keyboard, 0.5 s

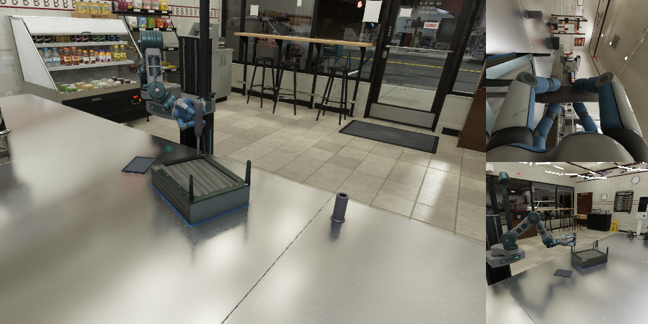R -156 353 1173, 57 -2 -82, -58 -72 -39, 40, tips 0 -30 155, 29 0 155, 0 29 155, -29 0 155. Base. Camera 1358, 2 41 91, 100 -5 0

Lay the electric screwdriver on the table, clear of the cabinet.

> a13 f6 w17 i10 q1 j9 x15 thumb 0 1 0 index 0 0 1
